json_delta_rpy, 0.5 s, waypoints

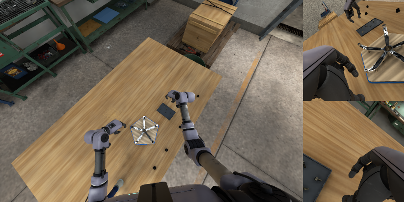R 529 -210 59, 0 0 -100, 77 64 0, 21, tips 15 21 125, 23 71 125, 5 44 74, -11 40 66, -27 37 60. L 321 205 111, -6 -8 -100, -68 73 -2, 21, tips 15 -21 124, 23 -72 126, 5 -43 74, -11 -40 66, -27 -38 59. Base. Camera 215 -7 890, 36 -4 -93, -12 -99 0

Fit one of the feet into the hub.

{"right": {"position": {"x": 0.2, "y": -0.1, "z": 0.1}, "thumb": {"thumb_x": 0.1, "thumb_y": 0.5, "thumb_z": -0.4}, "index": {"index_x": 0.3, "index_y": 0.0, "index_z": 0.0}, "middle": {"middle_x": 0.0, "middle_y": 0.0, "middle_z": 0.1}, "ring": {"ring_x": -0.3, "ring_y": 0.6, "ring_z": -0.2}, "little": {"little_x": -0.4, "little_y": 0.5, "little_z": -0.7}}, "left": {"position": {"x": -3.9, "y": -2.3, "z": -4.3}, "rotation": {"roll": 4.4, "pitch": -2.7, "yaw": -3.3}, "thumb": {"thumb_x": 0.7, "thumb_y": -0.5, "thumb_z": 0.4}, "index": {"index_x": 0.4, "index_y": -0.1, "index_z": 0.0}, "middle": {"middle_x": 0.0, "middle_y": 0.0, "middle_z": 0.1}, "ring": {"ring_x": 0.0, "ring_y": 0.0, "ring_z": 0.1}, "little": {"little_x": 0.0, "little_y": -0.1, "little_z": -0.3}}, "base": {"forward": 0.0, "left": 0.2, "turn_left": 0.0}}
